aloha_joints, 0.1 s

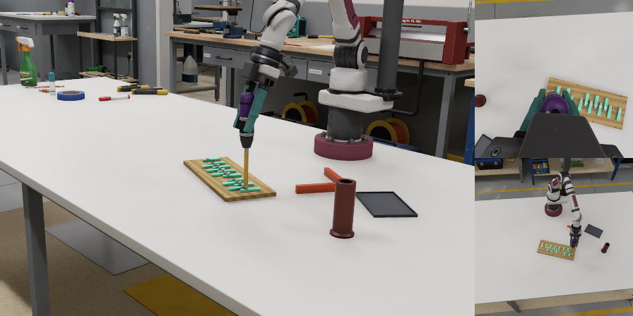R joints -16 31 95 -25 42 25, 494 102 928, 35 -5 -93, -17 -99 -1, 32. Camera 1346 1030 1213, -64 -71 -27, -75 66 2
[-0.274, 0.534, 1.654, -0.440, 0.738, 0.434, 0.41]

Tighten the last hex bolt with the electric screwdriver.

[-0.277, 0.543, 1.656, -0.449, 0.731, 0.448, 0.33]
